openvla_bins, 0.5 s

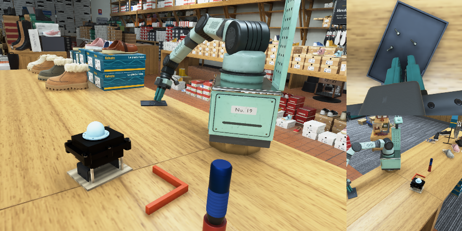R -91 -97 1402, -34 94 1, -69 -26 68, 13. Camera 389, 4 -95 -32

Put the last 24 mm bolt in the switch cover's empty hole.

125 122 126 116 177 159 36
